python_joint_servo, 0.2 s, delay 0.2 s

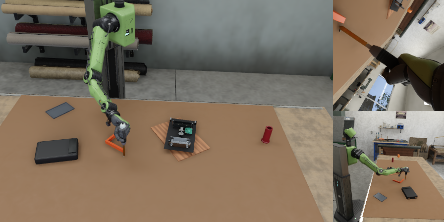R joints 25 42 56 -4 -53, 642 -641 932, 47 -88 -6, 88 48 -5, 0, tips 35 64 102, 20 38 66, 5 37 66, -9 35 59. Torso joints 665. Base. Camera 1465 -1414 1953, -46 65 -60, 80 60 4
arm.servo_j([0.437, 0.739, 0.985, -0.075, -0.917])
arm.gripper.move(0.000)
arm.move_thumb(0.035, 0.064, 0.102)
arm.move_index(0.020, 0.038, 0.066)
arm.move_middle(0.005, 0.037, 0.066)
arm.move_ring(-0.009, 0.035, 0.059)
torso.move(0.665)
base.move(0.000, 0.000, 0.000)

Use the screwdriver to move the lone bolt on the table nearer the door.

arm.servo_j([0.428, 0.733, 1.011, -0.089, -0.919])
arm.move_thumb(0.034, 0.065, 0.102)
arm.move_index(0.021, 0.045, 0.059)
arm.move_middle(0.005, 0.048, 0.061)
arm.move_ring(-0.010, 0.044, 0.053)
